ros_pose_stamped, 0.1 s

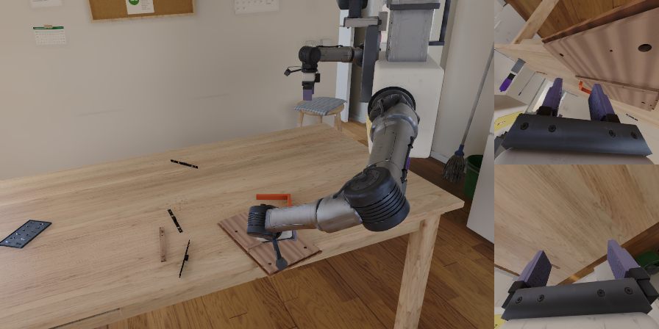R 330 -401 291, 0 0 -100, 0 -100 0, 94. L 321 374 79, -24 -68 -69, 95 -3 -31, 45. Base. Camera 176 1302 763, 23 -87 -43, -97 -24 -4
right_pose: {position: {x: 0.3305, y: -0.4012, z: 0.2910}, orientation: {x: -1.000, y: -0.001, z: 0.001, w: 0.001}}
right_gripper: {position: 0.0940}
left_pose: {position: {x: 0.3205, y: 0.3742, z: 0.0787}, orientation: {x: 0.618, y: 0.682, z: -0.361, w: 0.151}}
left_gripper: {position: 0.0455}
base: {forward: 0.0000, left: 0.0000, turn_left: 0.000}

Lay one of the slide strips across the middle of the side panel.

right_pose: {position: {x: 0.3304, y: -0.4012, z: 0.2910}, orientation: {x: -1.000, y: -0.001, z: 0.000, w: 0.002}}
left_pose: {position: {x: 0.3279, y: 0.3662, z: 0.0785}, orientation: {x: 0.675, y: 0.654, z: -0.316, w: 0.131}}
